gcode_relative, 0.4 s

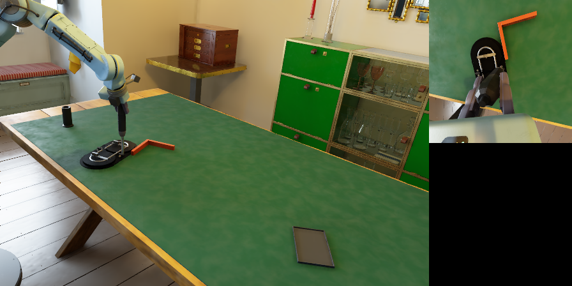R 583 -315 198, 40 16 -90, 37 -93 0, 28. Base. Camera -98 -1344 640, 69 59 -42, 67 -73 8

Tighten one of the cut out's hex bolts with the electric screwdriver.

G91 G1 X-0.4 Y0.6 Z-2.7 A0.0 B0.0 C0.0 S1.2
